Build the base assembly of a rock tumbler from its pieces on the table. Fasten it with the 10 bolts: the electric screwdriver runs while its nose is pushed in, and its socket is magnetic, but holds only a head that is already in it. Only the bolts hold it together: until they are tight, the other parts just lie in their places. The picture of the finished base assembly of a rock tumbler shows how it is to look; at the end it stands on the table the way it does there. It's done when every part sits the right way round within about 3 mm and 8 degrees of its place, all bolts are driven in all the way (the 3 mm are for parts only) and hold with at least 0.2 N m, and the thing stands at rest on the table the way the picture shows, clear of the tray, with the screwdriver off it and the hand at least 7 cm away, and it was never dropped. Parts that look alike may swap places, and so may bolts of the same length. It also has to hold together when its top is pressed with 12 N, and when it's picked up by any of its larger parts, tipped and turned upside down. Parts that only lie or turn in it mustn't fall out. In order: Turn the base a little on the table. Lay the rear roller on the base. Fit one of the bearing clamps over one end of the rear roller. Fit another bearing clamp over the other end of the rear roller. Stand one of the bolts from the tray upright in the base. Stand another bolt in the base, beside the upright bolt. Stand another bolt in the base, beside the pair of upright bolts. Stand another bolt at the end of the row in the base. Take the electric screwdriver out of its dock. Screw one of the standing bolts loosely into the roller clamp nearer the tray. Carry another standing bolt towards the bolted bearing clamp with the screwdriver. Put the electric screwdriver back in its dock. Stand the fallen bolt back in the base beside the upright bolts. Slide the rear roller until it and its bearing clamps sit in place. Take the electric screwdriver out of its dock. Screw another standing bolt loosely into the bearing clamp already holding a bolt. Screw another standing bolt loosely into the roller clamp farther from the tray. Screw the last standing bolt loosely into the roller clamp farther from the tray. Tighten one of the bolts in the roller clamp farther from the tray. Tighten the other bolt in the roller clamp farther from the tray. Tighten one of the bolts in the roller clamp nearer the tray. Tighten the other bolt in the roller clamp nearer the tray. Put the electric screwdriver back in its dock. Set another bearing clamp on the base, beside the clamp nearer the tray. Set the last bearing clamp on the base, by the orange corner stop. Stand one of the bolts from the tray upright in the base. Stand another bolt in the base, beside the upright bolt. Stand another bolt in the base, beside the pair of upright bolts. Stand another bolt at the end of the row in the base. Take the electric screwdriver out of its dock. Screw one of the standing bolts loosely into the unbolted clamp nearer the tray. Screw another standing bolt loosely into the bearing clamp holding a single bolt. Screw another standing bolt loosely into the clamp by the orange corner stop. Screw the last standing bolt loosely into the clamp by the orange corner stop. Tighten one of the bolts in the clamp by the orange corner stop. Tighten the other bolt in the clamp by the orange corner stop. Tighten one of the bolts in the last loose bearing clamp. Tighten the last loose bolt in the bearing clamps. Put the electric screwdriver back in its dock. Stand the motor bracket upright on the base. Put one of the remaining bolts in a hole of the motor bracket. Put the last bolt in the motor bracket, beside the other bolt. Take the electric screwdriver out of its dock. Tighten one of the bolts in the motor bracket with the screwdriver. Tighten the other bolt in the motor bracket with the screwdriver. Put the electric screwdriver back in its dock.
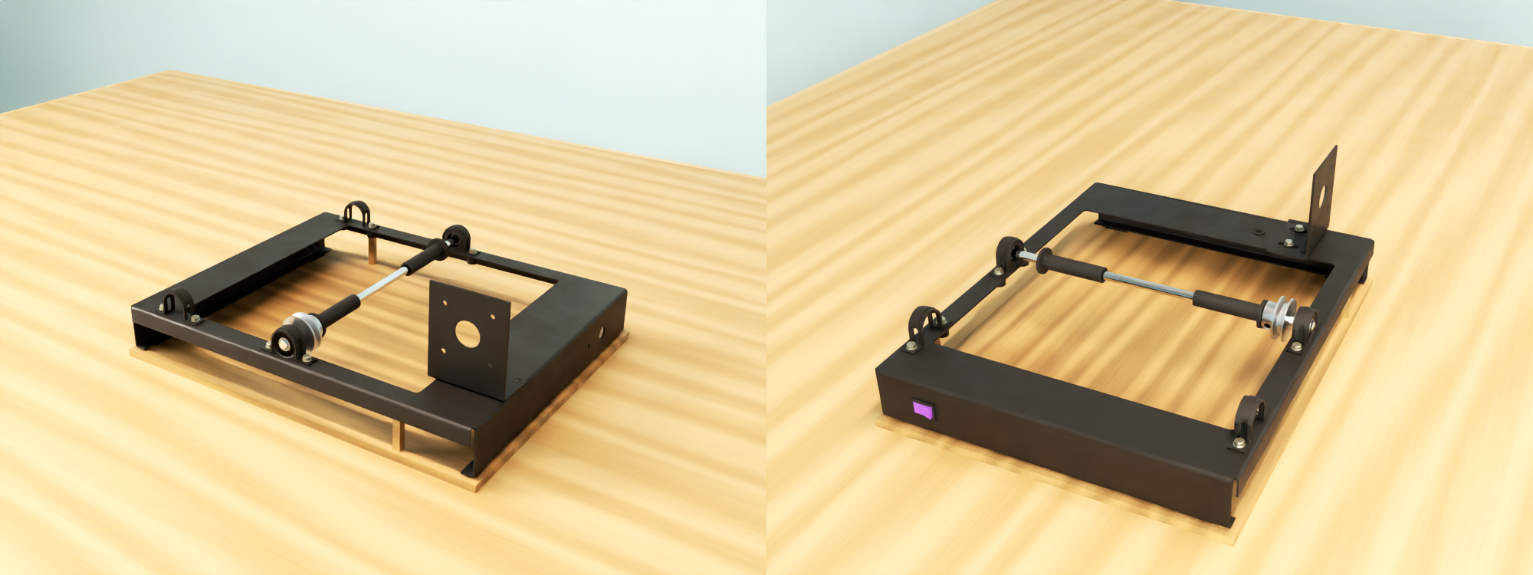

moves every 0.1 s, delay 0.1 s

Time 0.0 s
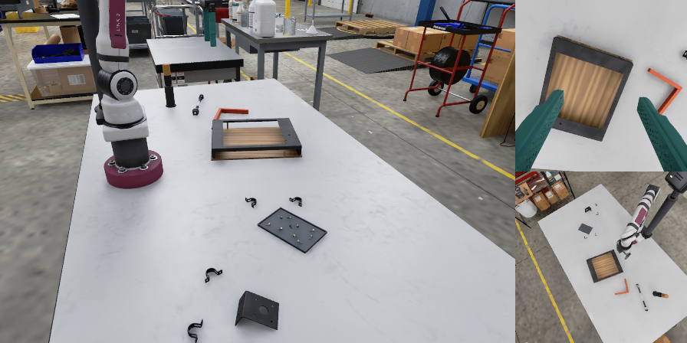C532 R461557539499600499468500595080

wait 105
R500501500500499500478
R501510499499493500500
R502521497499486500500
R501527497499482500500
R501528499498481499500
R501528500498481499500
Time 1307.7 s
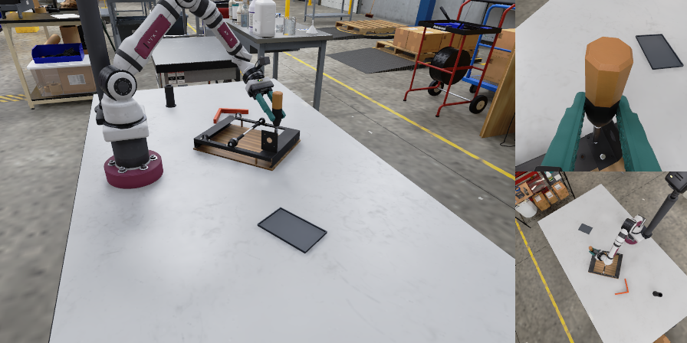C532 R516604499547555431417500444030

R499500501
hold
R499500500
hold
R500500499
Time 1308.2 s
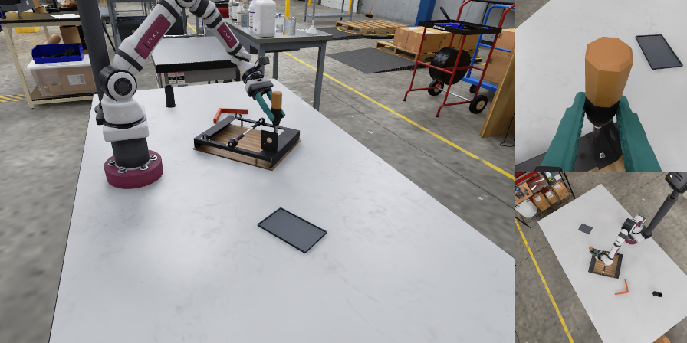C532 R516604499547555431417500444030

hold
hold
R501500500
hold
hold
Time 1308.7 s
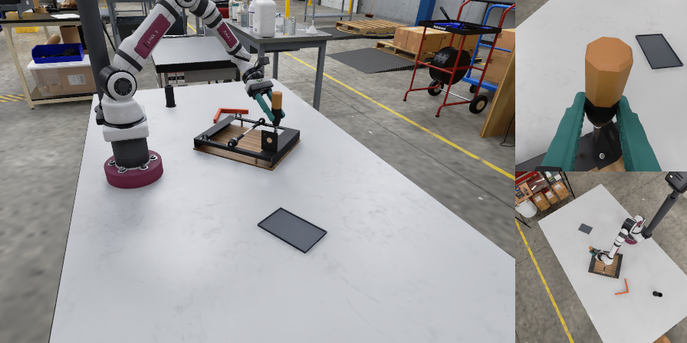C532 R516604499547555431417500444030

hold
hold
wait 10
R499501501
R499502501
hold
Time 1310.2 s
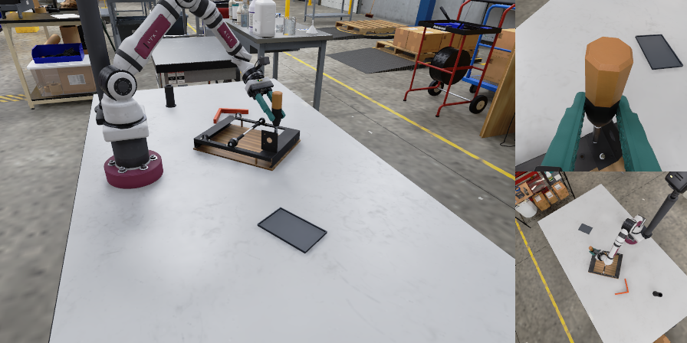C532 R516604499547555431417500444030

R500503501
hold
hold
hold
R499503500
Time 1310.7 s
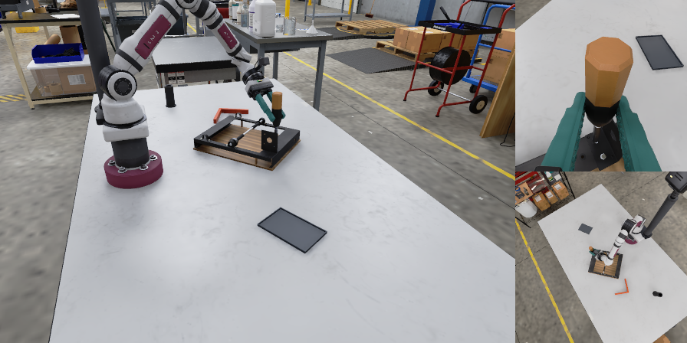C532 R516605499547555431417500443030

hold
hold
R500502500
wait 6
R500503500
hold
hold
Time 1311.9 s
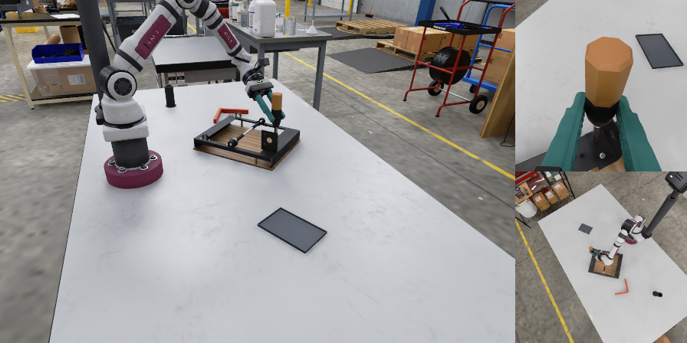C532 R516605499547555431417500444030

hold
R500503500
hold
hold
hold
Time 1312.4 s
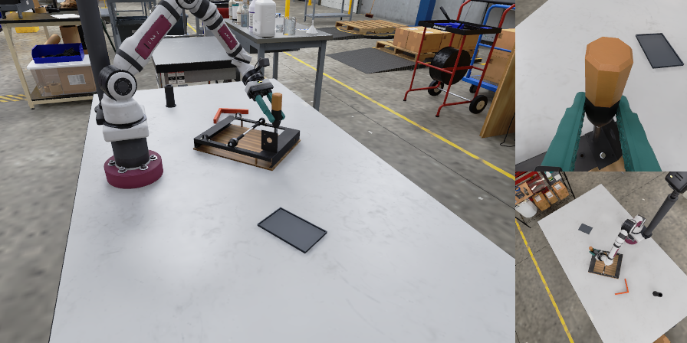C532 R516606499547555431417500444030

hold
hold
hold
hold
hold
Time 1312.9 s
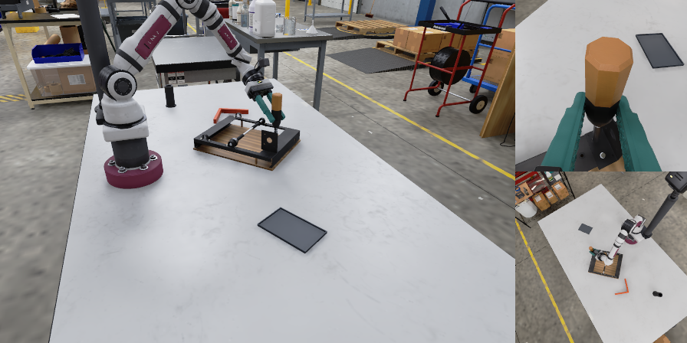C532 R516606499547555431417500444030

hold
R500503500
hold
hold
hold
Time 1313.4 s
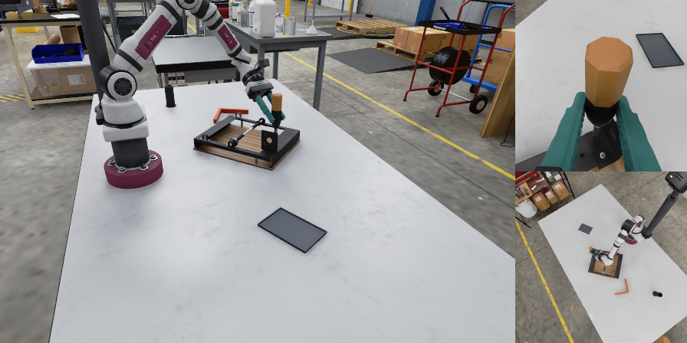C532 R516606499547555431417500444030

R500503500
hold
hold
hold
hold
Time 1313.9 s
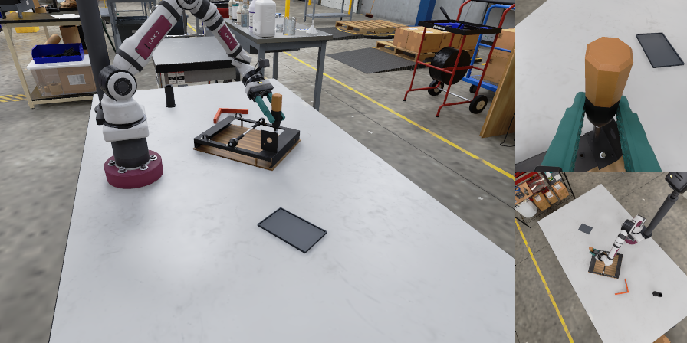C532 R516606499547555431417500444030

R500503500
hold
hold
hold
R500503500
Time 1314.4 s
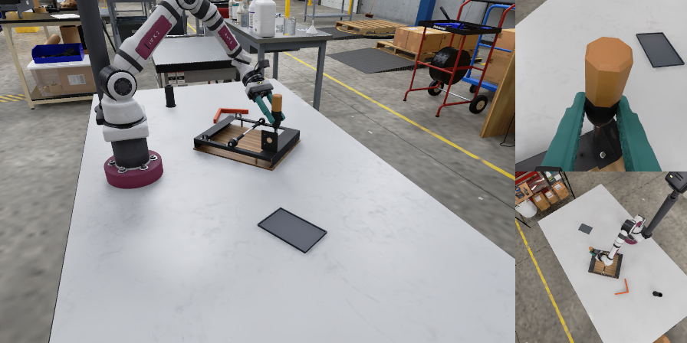C532 R516606499547555431418500443030

R499503500501501500500
hold
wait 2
R500503500
hold
hold
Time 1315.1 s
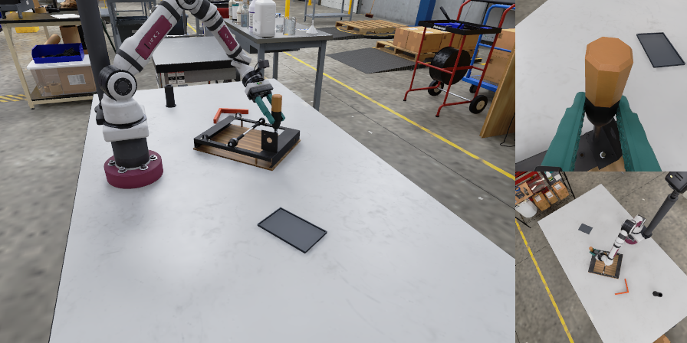C532 R516607499547555431418500443030

hold
R500503500
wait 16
R500498500
R500490500
R500489500
R500492501
hold
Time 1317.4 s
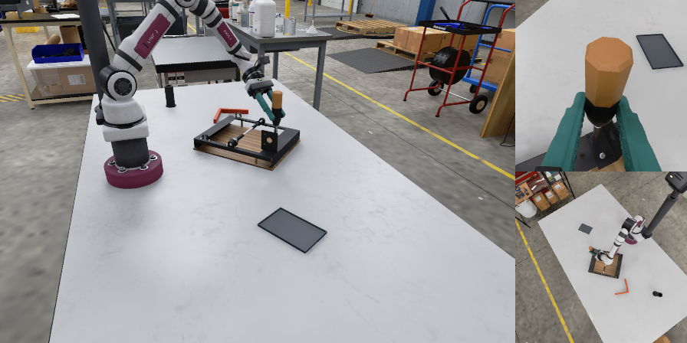C532 R516604499547556432418500443030

hold
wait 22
R497496501
R493490503
R491486505
R491484505
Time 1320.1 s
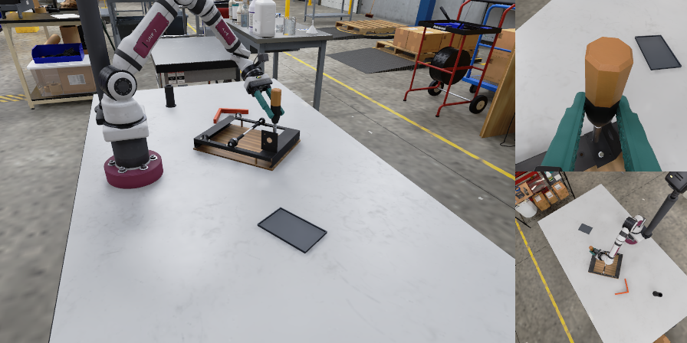C532 R515601500547556432418500443030

R491486503
R491488503
R494492503
hold
R499499500
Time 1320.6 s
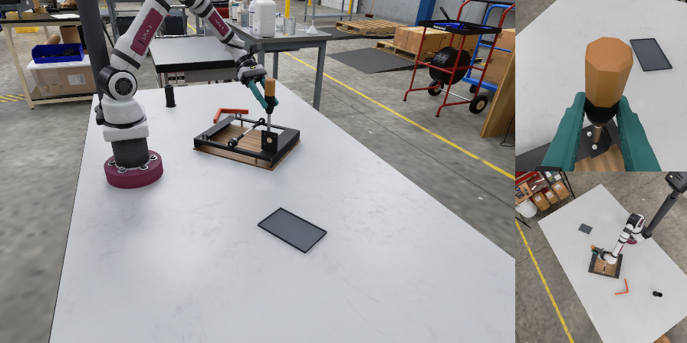C532 R510595502547556432418500443030

hold
hold
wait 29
R500501500
R501507500
R501513500
